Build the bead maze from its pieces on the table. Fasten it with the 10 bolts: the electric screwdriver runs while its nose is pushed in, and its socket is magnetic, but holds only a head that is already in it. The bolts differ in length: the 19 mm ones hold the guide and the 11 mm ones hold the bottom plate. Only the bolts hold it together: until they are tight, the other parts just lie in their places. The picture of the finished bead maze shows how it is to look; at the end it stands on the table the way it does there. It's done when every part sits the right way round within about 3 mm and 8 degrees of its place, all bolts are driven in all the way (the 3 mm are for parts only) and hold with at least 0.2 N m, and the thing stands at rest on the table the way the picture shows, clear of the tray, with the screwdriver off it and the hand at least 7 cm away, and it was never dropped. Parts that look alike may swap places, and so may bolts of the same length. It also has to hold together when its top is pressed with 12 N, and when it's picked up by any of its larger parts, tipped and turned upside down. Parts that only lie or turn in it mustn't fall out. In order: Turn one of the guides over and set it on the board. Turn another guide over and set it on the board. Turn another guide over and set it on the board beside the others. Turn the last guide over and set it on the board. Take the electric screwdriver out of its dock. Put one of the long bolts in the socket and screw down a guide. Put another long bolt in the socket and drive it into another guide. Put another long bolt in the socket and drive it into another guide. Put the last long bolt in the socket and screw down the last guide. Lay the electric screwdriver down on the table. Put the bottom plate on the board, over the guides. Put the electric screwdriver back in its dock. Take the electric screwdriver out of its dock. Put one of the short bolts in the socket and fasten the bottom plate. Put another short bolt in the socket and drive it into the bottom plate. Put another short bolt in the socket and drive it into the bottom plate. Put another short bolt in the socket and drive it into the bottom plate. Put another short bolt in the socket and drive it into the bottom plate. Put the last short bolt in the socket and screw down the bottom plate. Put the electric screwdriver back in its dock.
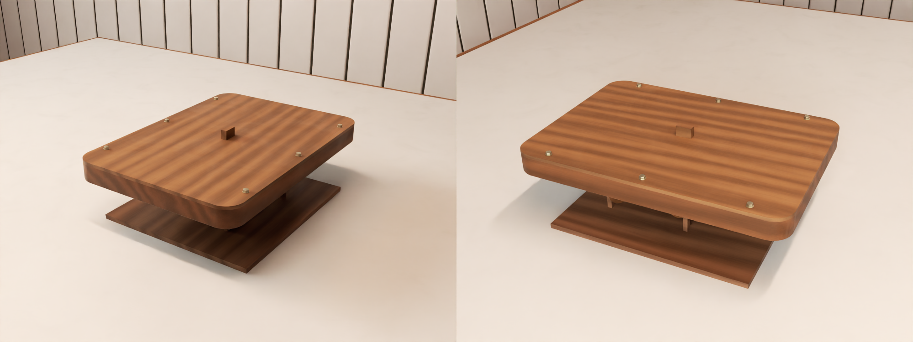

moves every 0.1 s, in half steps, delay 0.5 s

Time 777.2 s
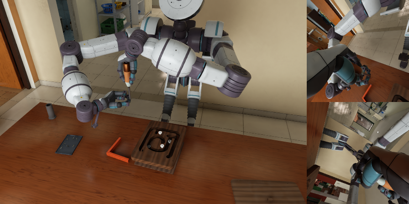C535 R469684524600504507493491599000t526550633i528567635m509555582e380646589 L468654524497600493564496423024t521467653i534423654m508422654e586635482

L500466500
L501466502
Rt500501500 L501478502
hold
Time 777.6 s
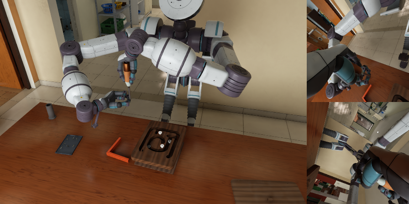C535 R469684523600504507493491599000t526550633i528567635m509555582e380646589 L468653524497600493564496423024t521467653i534423654m508422654e586635482

hold
hold
hold
L500502500
